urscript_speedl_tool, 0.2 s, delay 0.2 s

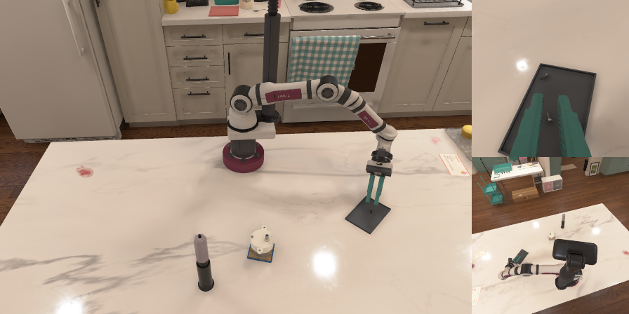R 450 912 844, -29 60 -75, -86 17 48, 16. Camera 964, -1 64 77, 100 2 0

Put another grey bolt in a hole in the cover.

speedl(in_tool([-0.021, -0.007, 0.001, 0.37, 0.37, -0.58]), a=5)
rq_move(205)
